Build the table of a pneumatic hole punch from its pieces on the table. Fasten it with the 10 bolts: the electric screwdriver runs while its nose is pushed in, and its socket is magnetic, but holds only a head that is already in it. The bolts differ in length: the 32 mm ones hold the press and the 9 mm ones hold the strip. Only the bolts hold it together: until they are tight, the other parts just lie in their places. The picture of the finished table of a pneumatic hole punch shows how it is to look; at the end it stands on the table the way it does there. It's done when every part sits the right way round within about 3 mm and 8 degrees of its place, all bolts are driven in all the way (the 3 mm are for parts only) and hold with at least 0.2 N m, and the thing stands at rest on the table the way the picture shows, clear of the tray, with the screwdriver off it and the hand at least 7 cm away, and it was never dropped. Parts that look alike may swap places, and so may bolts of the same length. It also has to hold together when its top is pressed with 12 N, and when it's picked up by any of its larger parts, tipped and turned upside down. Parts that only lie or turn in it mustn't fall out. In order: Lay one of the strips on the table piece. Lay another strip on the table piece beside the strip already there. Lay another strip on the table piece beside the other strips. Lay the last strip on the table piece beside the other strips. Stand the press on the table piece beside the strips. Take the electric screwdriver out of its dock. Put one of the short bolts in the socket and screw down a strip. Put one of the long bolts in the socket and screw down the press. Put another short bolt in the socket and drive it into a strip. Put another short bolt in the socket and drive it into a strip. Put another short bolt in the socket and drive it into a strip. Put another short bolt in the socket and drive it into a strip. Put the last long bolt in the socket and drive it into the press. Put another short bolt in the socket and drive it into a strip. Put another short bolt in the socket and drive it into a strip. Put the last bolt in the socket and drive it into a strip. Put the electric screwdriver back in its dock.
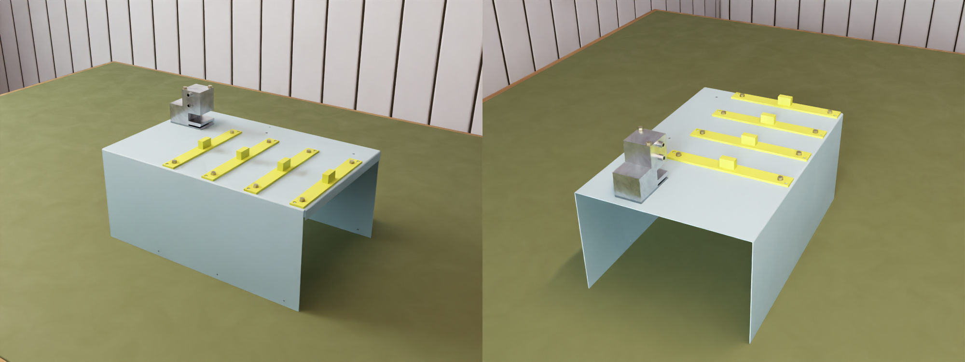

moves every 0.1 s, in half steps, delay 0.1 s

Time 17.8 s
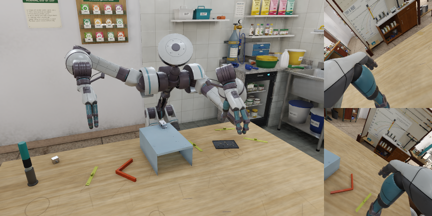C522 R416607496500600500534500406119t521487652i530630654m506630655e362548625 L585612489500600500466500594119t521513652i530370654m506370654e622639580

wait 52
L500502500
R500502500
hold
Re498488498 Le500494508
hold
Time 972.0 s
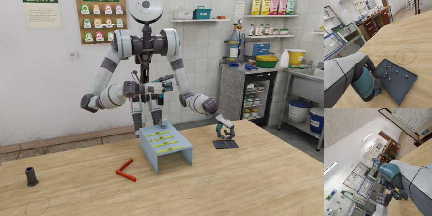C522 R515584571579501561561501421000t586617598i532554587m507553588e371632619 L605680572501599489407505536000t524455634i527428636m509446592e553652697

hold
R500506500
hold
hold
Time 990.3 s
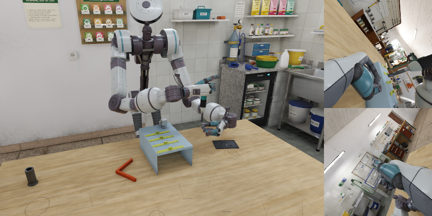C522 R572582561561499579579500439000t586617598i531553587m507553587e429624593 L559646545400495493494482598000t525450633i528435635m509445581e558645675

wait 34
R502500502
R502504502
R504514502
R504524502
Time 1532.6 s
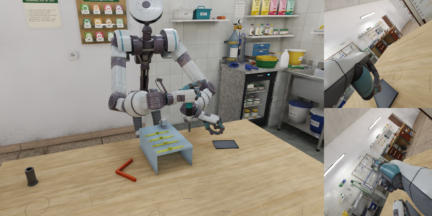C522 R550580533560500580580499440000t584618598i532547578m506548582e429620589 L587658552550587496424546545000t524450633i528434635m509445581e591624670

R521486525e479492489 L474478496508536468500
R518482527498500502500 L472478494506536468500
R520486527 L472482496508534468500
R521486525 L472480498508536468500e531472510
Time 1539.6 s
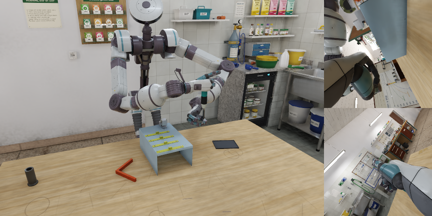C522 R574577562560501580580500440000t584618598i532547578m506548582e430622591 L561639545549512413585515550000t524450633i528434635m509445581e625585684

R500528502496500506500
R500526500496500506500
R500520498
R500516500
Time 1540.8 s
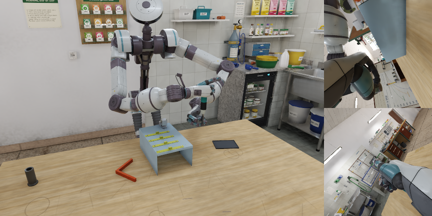C522 R574586563560506580580501439000t584618598i532547578m507548582e429624593 L561639545549512413585515550000t526450633i528435635m509445581e625586684

R498504500
R498500498
R498496498 Li500502499
R496492498
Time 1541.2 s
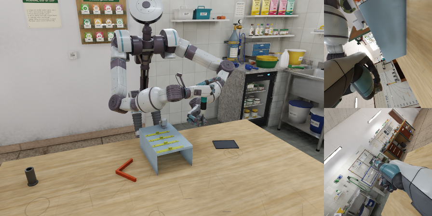C522 R574586562560506579580501439000t584618598i532547578m507548582e429624592 L561639545549512413585515550000t526449633i528435635m509445581e625586684

R496492498
R496492498 Lt499497498
hold
R500496500
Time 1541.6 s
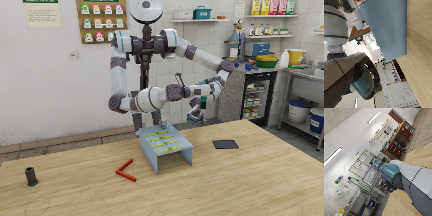C522 R573585562560505580580502439000t584618598i532547578m507548582e429623592 L561639545549512413585515550000t525449633i528435635m509445581e625585684

hold
R500496500
hold
hold
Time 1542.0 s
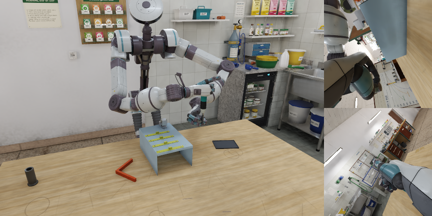C522 R574584562560505580580502439000t584618598i532547578m506548582e429624592 L561639545549512413585515550000t525449633i528435635m509445581e625585684

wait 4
L500502500t499498499i500501500m500500501
L500504500m500501502
L500510500t500499499m500501503
L500514500m500500503
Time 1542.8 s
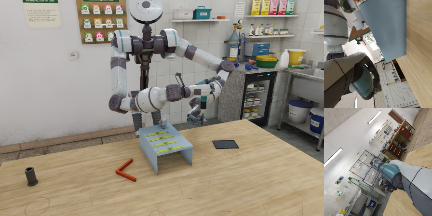C522 R573584562560504580580502439000t584618598i532547578m506548582e429624592 L561639545549512413585515550000t524449633i528435635m509445582e625586684

L500516502m500500503
L500512502m500500503
L498506500
hold
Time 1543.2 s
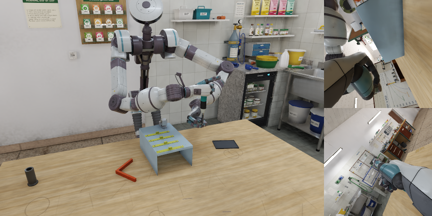C522 R574584562560504580580502439000t584618598i532547578m506548582e429624592 L561642545549512413585515550000t524449633i528435635m509446586e624587684

Lm500500501
L500500500
hold
hold
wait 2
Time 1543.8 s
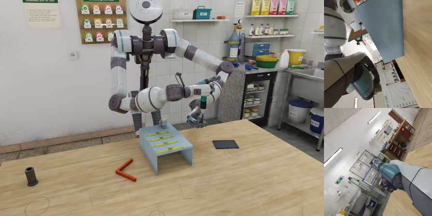C522 R574584562560505580580502439000t584618598i532547578m506548582e429624592 L561642545549512413585515550000t524449633i528435635m509446587e624587684

hold
hold
hold
hold
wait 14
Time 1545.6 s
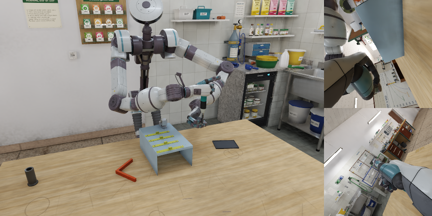C522 R573584562560505580580502439000t584618598i532547578m506548582e429624592 L561642545549512413585515550000t524449633i528435635m509446587e624587684

hold
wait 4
Li500499500
Lt500501500i500497501m499500502
R500496500 Lt500505500i499494501m499501504
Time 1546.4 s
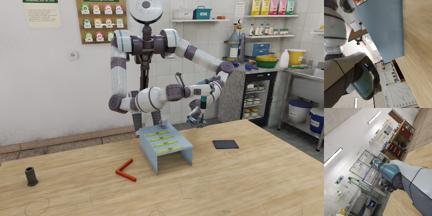C522 R573584562560505580580502439000t584618598i532547578m506548582e429624592 L561642545549512413585515550000t524449633i528435635m509446587e624587684

Lt500506500i499494500m500500505
Li499496500m500500503
Lm500499502
hold
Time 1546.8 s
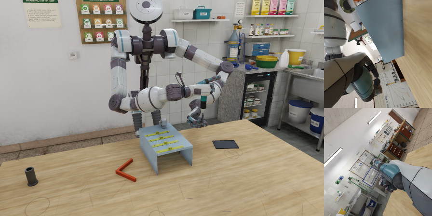C522 R574584562560505580580502439000t584618598i532547578m506548582e429623592 L561642545549512413585515550000t524455633i527428635m509446592e624587684

R500492500
R496486498
R492480494
R485480487e487486487
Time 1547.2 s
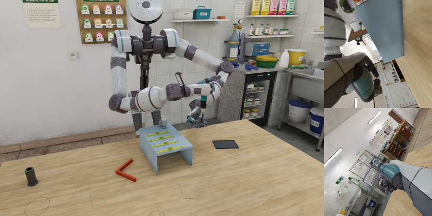C522 R573583562560504580580502440000t584618598i532547578m506548582e429623592 L561642545549512413585515550000t524455633i527428636m508445593e624587684

R473480476
R462486468 L502498502502498502500
R454494459 L506498506504498504500
R449502455 L513492513506496506500t500503500i500497500
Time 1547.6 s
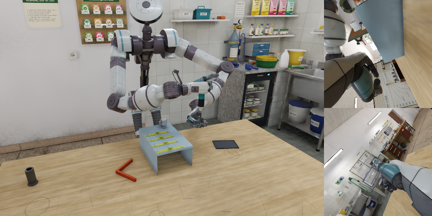C522 R569579558561505579579501439000t584618598i532547578m506548582e426621590 L561642545549513414585515550000t524455633i527428636m508445593e624587684

R447504449 L525484521509494513500t500506500i499494500
R447506449e473490488 L536478528515490519500t500509501i499491500e524460529
R447506449 L548472535521486525500t500511501i499490500
R445506451 L556468541524484529500t500511501i499490500
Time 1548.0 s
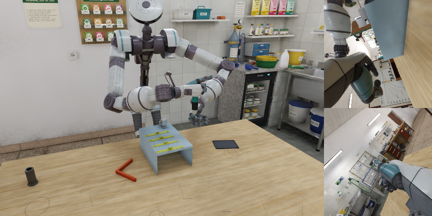C522 R558580548561504579579501439000t584618598i532547578m506548582e421620588 L566640549551523417581519555007t524461633i526422635m508445593e627583688

R445508451 L561466550526484532500t500511500i499490499
R445506451e475486488 L563466554528482532500t499511504i498490504e529426558
R445506451 L563466552528482534500t497510508i497490509
R445504449 L563466550528482534500
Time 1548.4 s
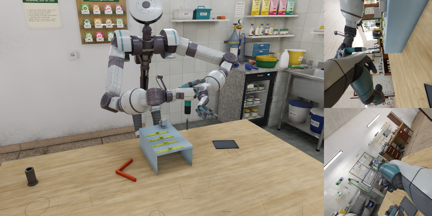C522 R547582537561505579579501439000t584618598i532547578m506548582e417618587 L578635559552547429570524568028t524475635i525408636m508445593e633570699

R445506451 L567470550530482534500t498502504i499497504
R445504453 L571468550530482534500t499501502
R443502451e477480487 L571468548528482534500
R443504451 L569468548528482534500t501501501
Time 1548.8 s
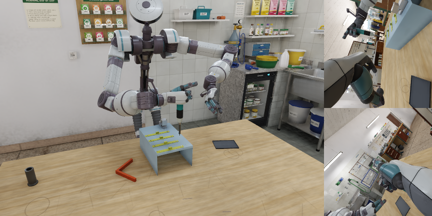C522 R536584527561504579579501439000t584618598i532547578m506548582e413616585 L591630569546571447555524580037t521481642i522401644m508445593e637557711

R441508450 L569468548528482534500
R443510451 L571468548528482536500
R443508451 L571470546530482534500
R447506453 L571470546530482534500
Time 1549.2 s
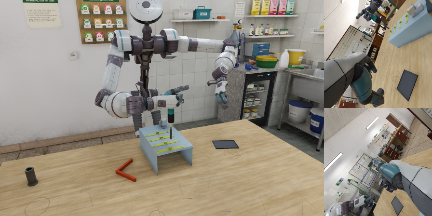C522 R524585517561504579579501439000t584618598i532547578m506548582e409612582 L604624580533589467539519590038t522482643i522401644m508445593e638546723

R449510453e489474483 L570470544528482534500
R456514457498500502500 L568474542526484532500
R464514466 L560476538524486527500
R475512479 L548480533521488523500
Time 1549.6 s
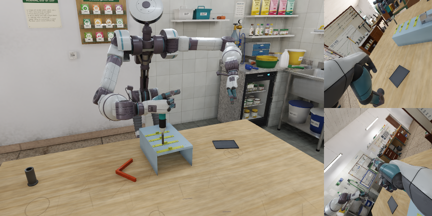C522 R514588508561504579579501439000t584618598i532547578m506548582e408608579 L617619590514598487525509597038t522482643i522401644m508445593e637542731

R485512487 L537484524517490517500
R494508496 L523492517511494511500
R498502498 L512496509506498506500
hold
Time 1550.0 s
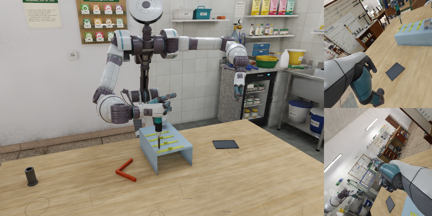C522 R510590504561504579579501439000t584618598i532547578m506548582e408607578 L624615596501600499517501598038t522482643i522401644m508445593e637541733

hold
hold
hold
hold
hold
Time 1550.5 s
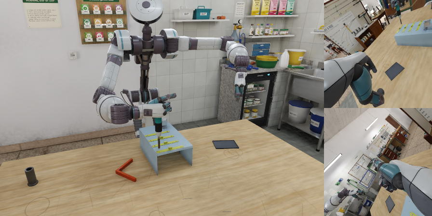C522 R510590504561505579579501439000t584618598i532547578m506548582e408607578 L625615596500600500517500598038t522482643i522401644m508445593e637541733

hold
hold
hold
hold
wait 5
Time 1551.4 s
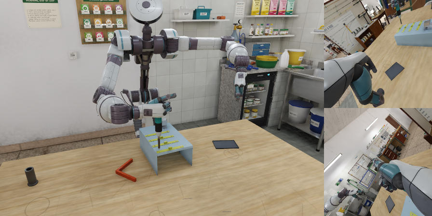C522 R510590504561505579579501439000t584618598i532547578m506548582e408607578 L625615596500600500517500598038t522482643i522401644m508445593e637541733

hold
hold
hold
hold
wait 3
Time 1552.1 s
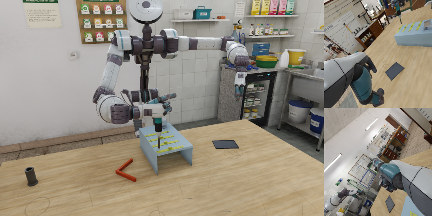C522 R510590504561505579579501439000t584618598i532547578m506548582e408607578 L625615596500600500517500598038t522482643i522401644m508445593e637541733

hold
hold
hold
hold
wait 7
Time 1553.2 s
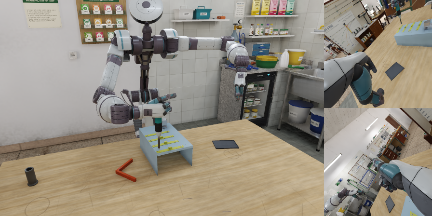C522 R510590504561505579579501439000t584618598i532547578m506548582e408607578 L625615596500600500517500599038t522482643i522401644m508445593e637541733

hold
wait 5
R500500500
R500502500
R498506500
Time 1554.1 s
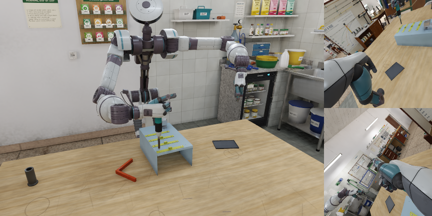C522 R510590504561505579579501439000t584618598i532547578m506548582e408607578 L625615596500600500517500599038t522482643i522401644m508445593e637541733

R498508502
R498510502
R500508500
R500506500
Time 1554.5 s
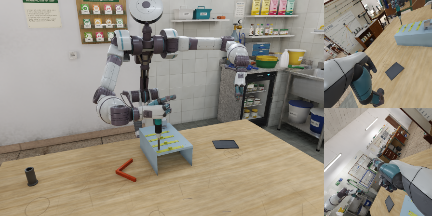C522 R510592504561505579579501439000t584618598i532547578m506548582e408607579 L625615596500600500517500598038t522482643i522401644m508445593e637541733

hold
R500502500
R498502500
hold
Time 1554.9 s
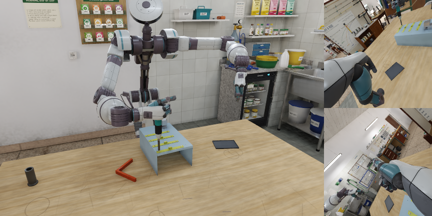C522 R510593504561505579579501439000t584618598i532547578m506548582e409607579 L625615596500600500517500598038t522482643i522401644m508445593e637541733

R498502500
R500500500
hold
hold
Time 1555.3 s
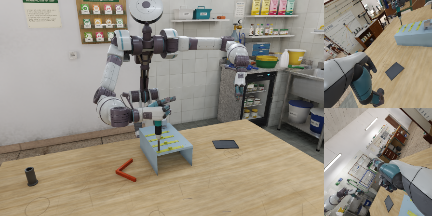C522 R510594504561505579579501439000t584618598i532547578m506548582e409607579 L625615596500600500517500599038t522482643i522401644m508445593e637541733

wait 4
R500500502
R500504502
R500506500
R500504500
R500504500
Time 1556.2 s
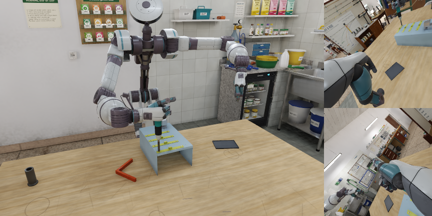C522 R510595504561505579579501439000t584618598i532547578m506548582e409608579 L625615596500600500517500598038t522482643i522401644m508445593e637541733

R500506500
R500508500
hold
hold
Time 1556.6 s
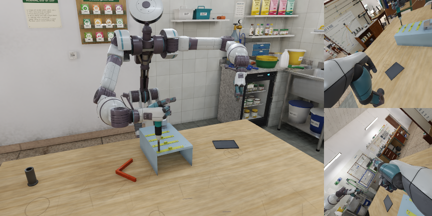C522 R510595504561506579579501439000t584618598i532547578m507548582e409608579 L625615597500600500517500599038t522482643i522401644m508445593e637541733

R500506498
hold
hold
R500506500
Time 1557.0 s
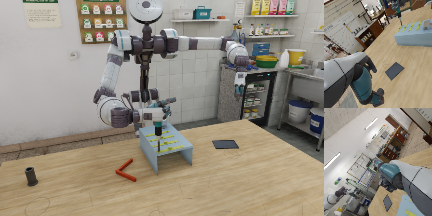C522 R510596504561506579579501439000t584618598i533547578m507548582e409608579 L625615597500600500517500598038t522482643i522401644m508445593e637541733

hold
hold
hold
R500506498
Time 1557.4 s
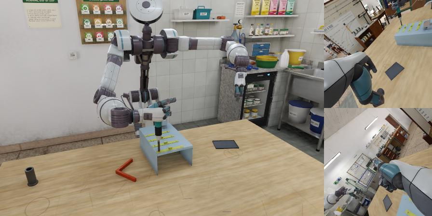C522 R510596504561507579579501439000t584618598i533547578m507548582e409608579 L625615597500600500517500598038t522482643i522401644m508445593e637541733

hold
hold
R498506500
hold
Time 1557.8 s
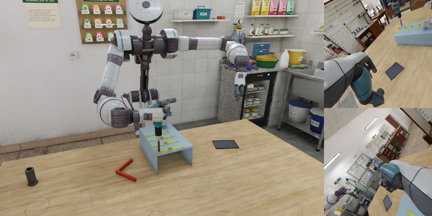C522 R510596504561507579579501439000t584618598i533547578m507548582e409608579 L625615597500600500517500598038t522482643i522401644m508445593e637541733

hold
R500506498
hold
R500508498
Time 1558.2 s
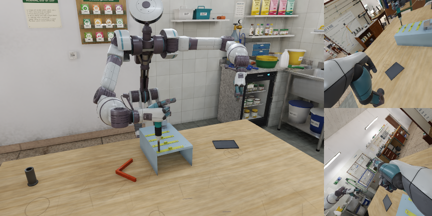C522 R510596504561507579579501439000t584618598i533547578m507548582e409608579 L625615597500600500517500598038t522482643i522401644m508445593e637541733

hold
hold
hold
hold
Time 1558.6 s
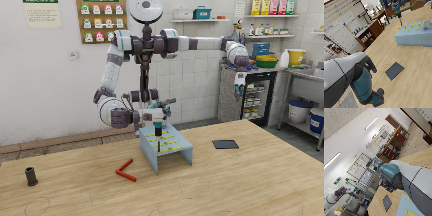C522 R510597504561507579579501439000t584618598i533547578m507548582e409608579 L625615597500600500517500599038t522482643i522401644m508445593e637541733

hold
R500508500
hold
hold
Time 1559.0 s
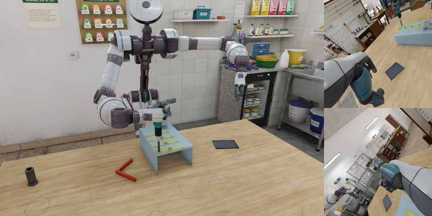C522 R510597504561507579579501439000t584618598i533547578m507548582e409608579 L625615597500600500517500598038t522482643i522401644m508445593e637541733

R500506498
hold
hold
R500508498
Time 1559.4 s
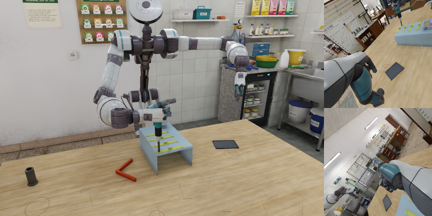C522 R510597504561507579579501439000t584618598i533547578m507548582e409608579 L625615597500600500517500599038t522482643i522401644m508445593e637541733

hold
hold
hold
hold
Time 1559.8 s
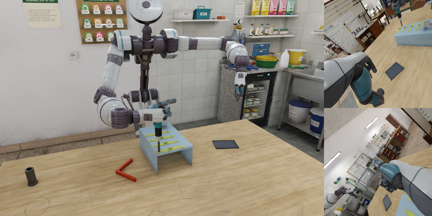C522 R510597504560507579580501439000t584618598i533547577m507547582e409608579 L625615597500600500517500599038t522482643i522401644m508445593e637541733

hold
hold
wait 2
Re612554539
R498508500
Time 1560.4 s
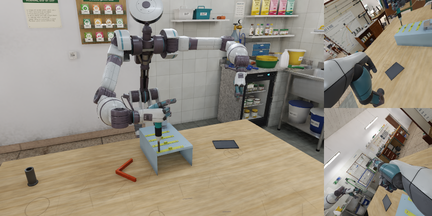C522 R510597504561507579579501439000t584618598i533547577m507547582e409608579 L625615597500600500517500598038t522482643i522401644m508445593e637541733

hold
L504500500
hold
hold
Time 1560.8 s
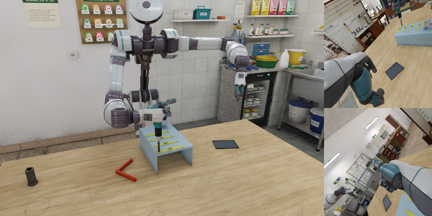C522 R510597504561507579579501439000t584618598i533547577m507547582e423614583 L625615597500600500517500599038t522482643i522401644m508445593e637541733

hold
hold
hold
hold
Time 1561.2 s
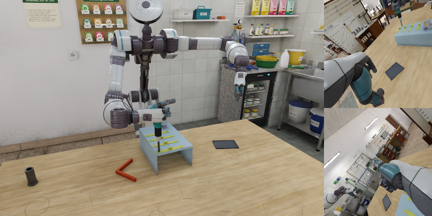C522 R509597504561507579579501439000t584618598i533547577m507547582e422614583 L625615597500600500517500598038t522482643i522401644m508445593e637541733

hold
hold
hold
hold
